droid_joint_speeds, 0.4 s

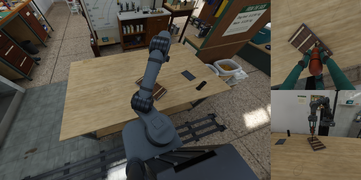R joints -18 57 40 78 -21 74 96, 548 -224 187, 0 0 -100, 41 -91 0, 34. Torso joints 741. Base. Camera 9 148 803, 54 -16 -83, -29 -96 0

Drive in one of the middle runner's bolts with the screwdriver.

[0.00, 0.00, 0.00, 0.00, 0.00, 0.00, 0.00, 1.00, 0.000, 0.000, 0.000, 0.000]
